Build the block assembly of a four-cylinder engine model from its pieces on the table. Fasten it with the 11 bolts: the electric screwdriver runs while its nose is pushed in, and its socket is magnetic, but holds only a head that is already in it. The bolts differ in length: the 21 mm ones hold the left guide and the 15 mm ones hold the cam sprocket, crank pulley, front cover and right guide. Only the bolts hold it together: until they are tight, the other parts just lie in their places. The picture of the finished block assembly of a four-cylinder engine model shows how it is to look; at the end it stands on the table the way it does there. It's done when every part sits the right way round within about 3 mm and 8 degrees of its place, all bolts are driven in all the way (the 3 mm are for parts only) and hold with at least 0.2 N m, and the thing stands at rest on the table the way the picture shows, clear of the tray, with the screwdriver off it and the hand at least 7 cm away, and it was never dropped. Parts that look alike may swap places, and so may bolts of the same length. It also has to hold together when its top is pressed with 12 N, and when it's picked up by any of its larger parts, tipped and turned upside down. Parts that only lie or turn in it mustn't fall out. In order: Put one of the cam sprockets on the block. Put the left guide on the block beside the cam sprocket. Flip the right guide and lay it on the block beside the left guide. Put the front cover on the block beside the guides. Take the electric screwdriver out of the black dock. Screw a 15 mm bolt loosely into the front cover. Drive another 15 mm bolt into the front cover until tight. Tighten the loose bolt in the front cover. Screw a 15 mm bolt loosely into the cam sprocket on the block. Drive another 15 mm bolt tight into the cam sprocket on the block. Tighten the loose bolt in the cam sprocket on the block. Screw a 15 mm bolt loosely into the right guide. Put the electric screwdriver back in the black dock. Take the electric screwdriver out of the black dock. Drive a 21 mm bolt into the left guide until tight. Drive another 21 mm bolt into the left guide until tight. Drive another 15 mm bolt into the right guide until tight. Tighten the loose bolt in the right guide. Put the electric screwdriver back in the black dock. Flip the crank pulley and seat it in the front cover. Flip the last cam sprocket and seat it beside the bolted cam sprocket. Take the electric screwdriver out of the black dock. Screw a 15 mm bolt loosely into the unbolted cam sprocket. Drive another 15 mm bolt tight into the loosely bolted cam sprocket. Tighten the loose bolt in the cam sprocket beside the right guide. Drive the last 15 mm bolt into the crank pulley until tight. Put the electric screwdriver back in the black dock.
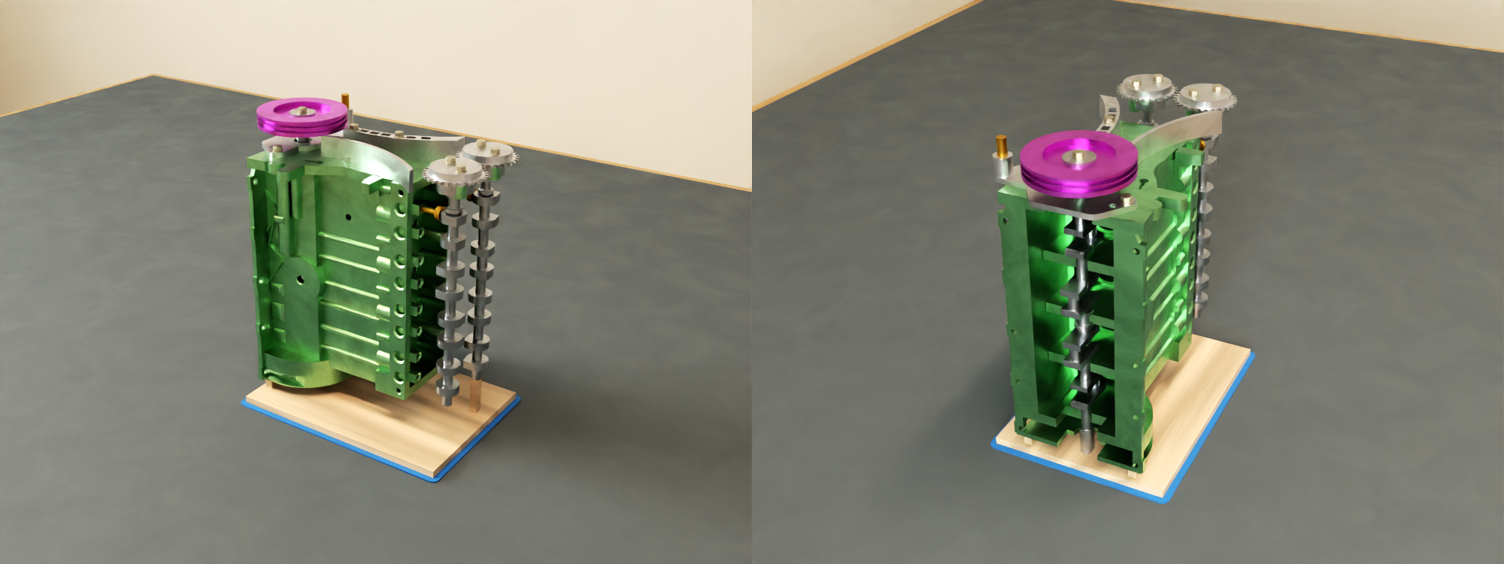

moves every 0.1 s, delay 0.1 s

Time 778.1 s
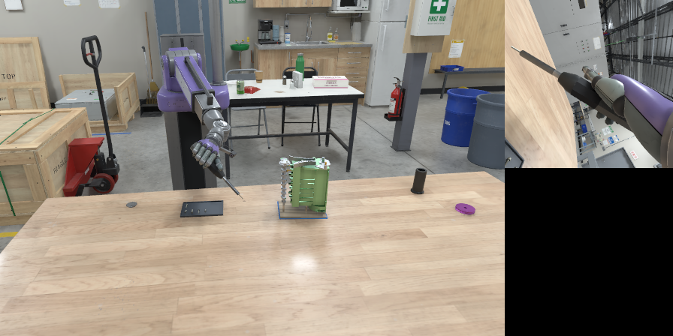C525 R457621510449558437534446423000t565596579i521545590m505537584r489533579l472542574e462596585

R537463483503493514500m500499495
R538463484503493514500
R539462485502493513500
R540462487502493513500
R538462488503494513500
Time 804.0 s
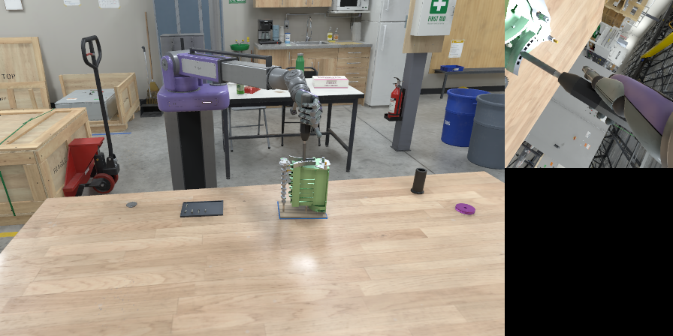C525 R534583504448531420585510449000t565596579i521545589m505536583r489533578l472541574e518561575

hold
R499503501
hold
hold
hold
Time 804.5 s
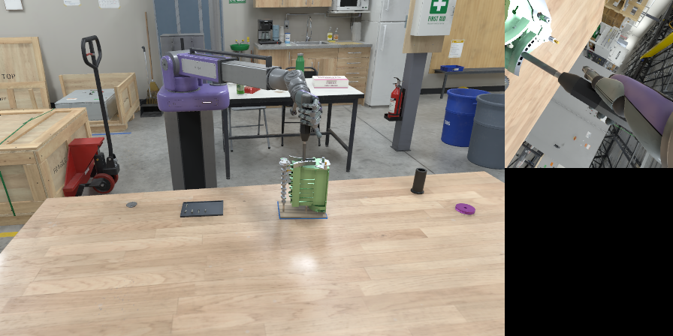C525 R534583504448531420585510449000t565596579i521545589m505536583r489533578l472541574e518561575

hold
hold
hold
hold
hold
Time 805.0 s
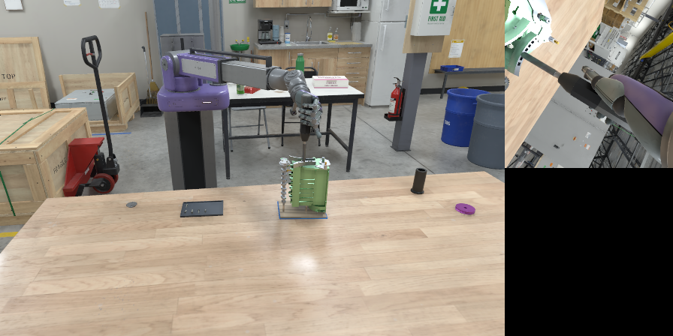C525 R534583504449531420586510449000t565596579i521545589m505536584r489533578l472541574e518561576

hold
hold
hold
hold
hold
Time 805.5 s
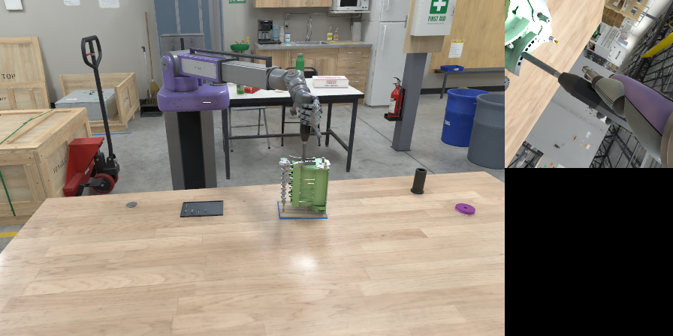C525 R534583504448531420585510449000t565596579i521545589m505536583r489533578l472541574e518561576

hold
hold
hold
hold
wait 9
R499499501
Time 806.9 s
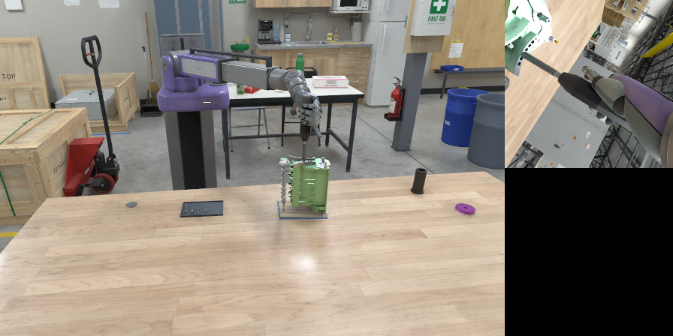C525 R534583504448531420585510449000t565596579i521545589m505536583r489533578l472541574e518561576

R499497501
R499496500
R499496500
R499495501
R498493502
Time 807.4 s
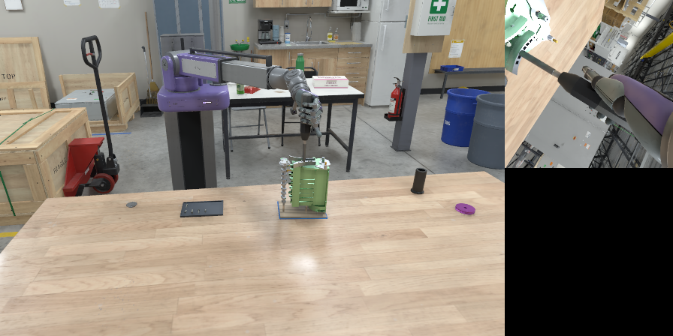C525 R534582504448531420585510449000t566596579i521545589m505536583r489533578l472541574e518560576

R498491502
R498491501
R499491501
R499492501
R499493501
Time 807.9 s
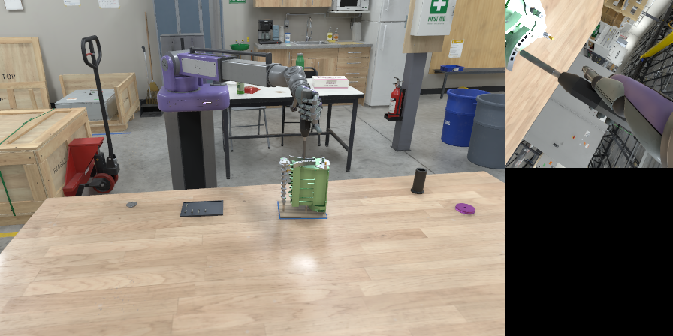C525 R534579504448530420585510448000t566596579i521545589m505536583r489533578l472541574e518558576

R499495501
hold
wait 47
R496493499499501498500
R492487496498502496500
R482486491498504493500
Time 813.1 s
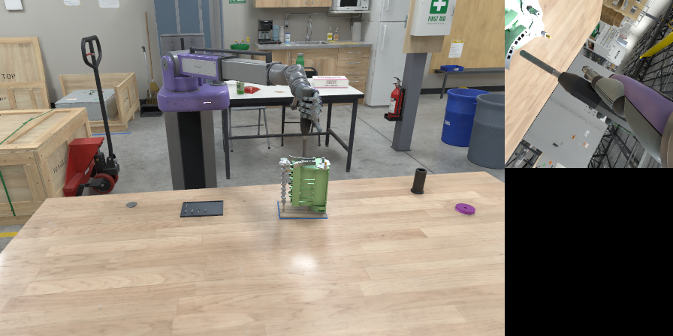C525 R533577503448530420585508448000t566596579i521545589m505536583r489533578l472541574e517556575

R472489487498506491500
R461496485498507491500
R452503486499508493500
R447510490500509495500
R445515494502509497500
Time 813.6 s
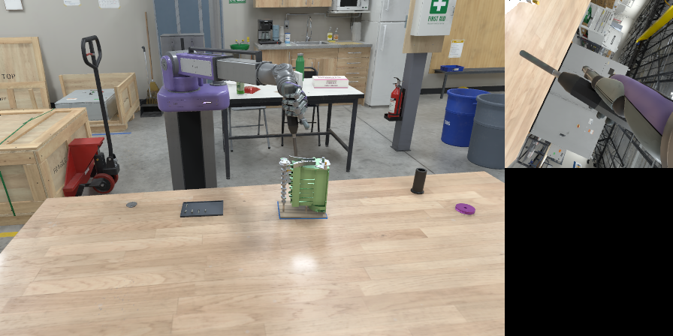C525 R516576497443534425579496439000t566596579i521545589m505536583r489533578l472541574e504557570

R448519498503508499500
R450521501503508500500
R451523504503508502500
R451525505503507503500
R450526506503506503500
